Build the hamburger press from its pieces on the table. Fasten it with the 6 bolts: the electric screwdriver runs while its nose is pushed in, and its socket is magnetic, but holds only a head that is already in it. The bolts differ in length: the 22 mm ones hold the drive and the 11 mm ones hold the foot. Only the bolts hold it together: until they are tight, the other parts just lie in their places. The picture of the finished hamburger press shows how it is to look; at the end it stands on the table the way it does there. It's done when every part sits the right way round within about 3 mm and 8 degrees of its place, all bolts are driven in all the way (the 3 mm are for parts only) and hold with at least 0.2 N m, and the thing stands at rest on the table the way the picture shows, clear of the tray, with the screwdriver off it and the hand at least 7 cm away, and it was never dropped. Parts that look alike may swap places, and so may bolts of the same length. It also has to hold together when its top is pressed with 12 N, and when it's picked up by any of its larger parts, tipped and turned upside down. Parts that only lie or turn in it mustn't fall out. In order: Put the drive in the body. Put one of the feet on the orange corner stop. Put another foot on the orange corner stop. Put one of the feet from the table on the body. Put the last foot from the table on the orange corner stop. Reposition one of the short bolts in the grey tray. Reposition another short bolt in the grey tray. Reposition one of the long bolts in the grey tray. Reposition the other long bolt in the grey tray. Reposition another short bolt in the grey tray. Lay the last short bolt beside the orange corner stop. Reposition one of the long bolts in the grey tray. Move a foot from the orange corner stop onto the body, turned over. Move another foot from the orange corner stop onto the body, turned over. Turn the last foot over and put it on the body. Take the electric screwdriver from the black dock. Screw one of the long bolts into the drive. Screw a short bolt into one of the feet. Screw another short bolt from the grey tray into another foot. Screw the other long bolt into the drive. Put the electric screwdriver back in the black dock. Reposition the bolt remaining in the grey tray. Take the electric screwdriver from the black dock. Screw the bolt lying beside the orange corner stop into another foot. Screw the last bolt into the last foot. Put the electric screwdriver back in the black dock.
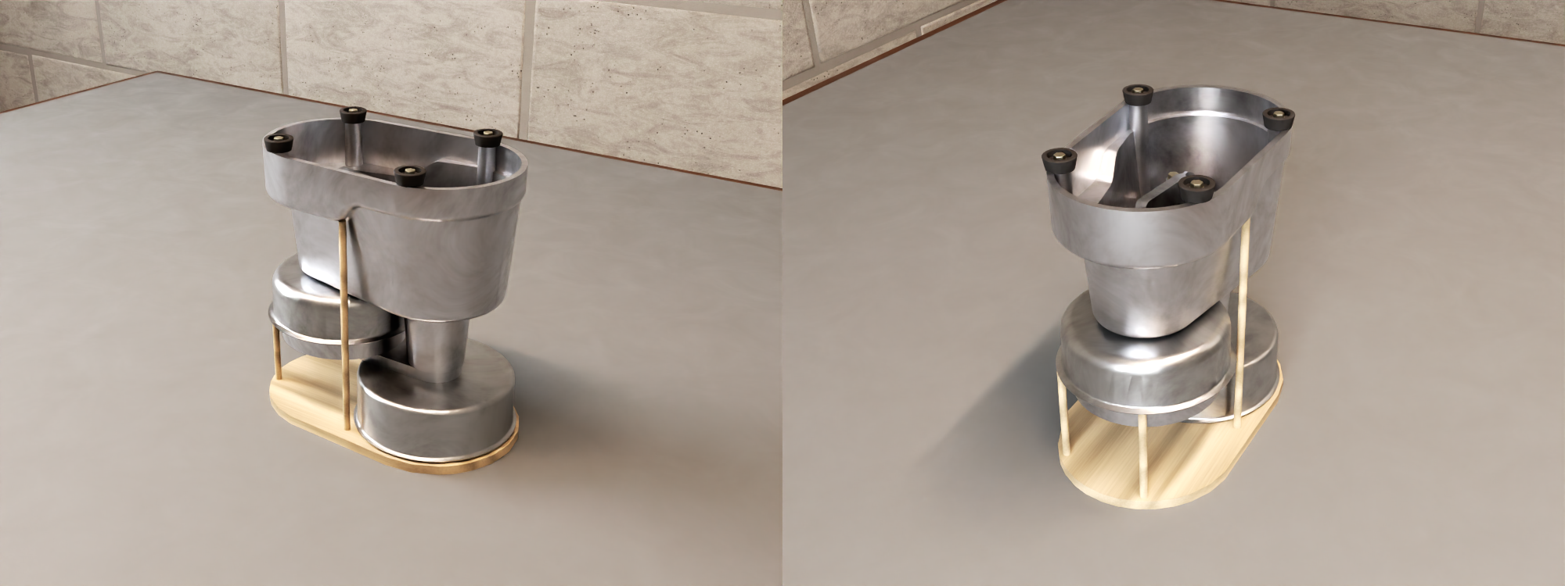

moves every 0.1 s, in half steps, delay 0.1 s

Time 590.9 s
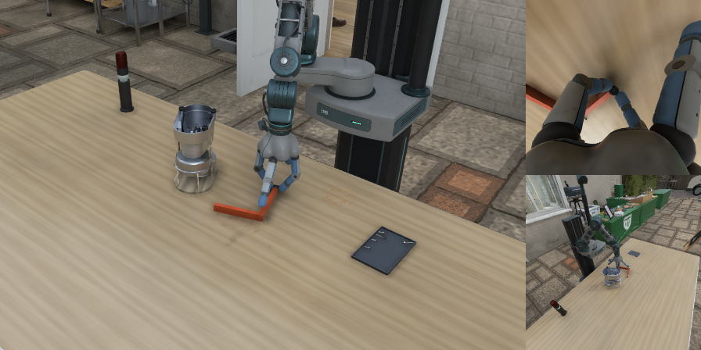C533 R513719574498600494595500468015t500484657i621500641m500518657r378500640e522596619

R499504496
R499502496
R499500496
hold
R500498500
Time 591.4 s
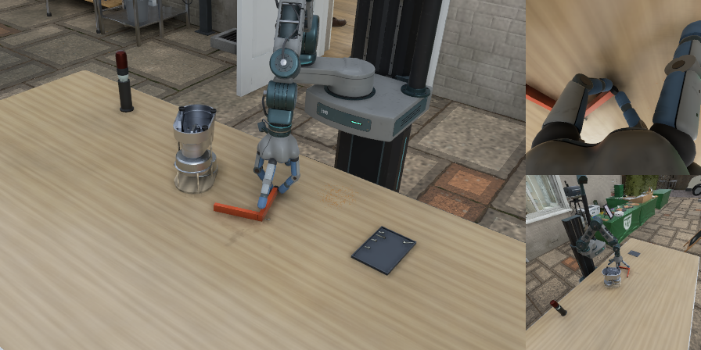C533 R513720573498600495595500468015t500484657i621500641m500518657r378500640e522596618

R502496508
R504494516
R504488518
R505482513
hold
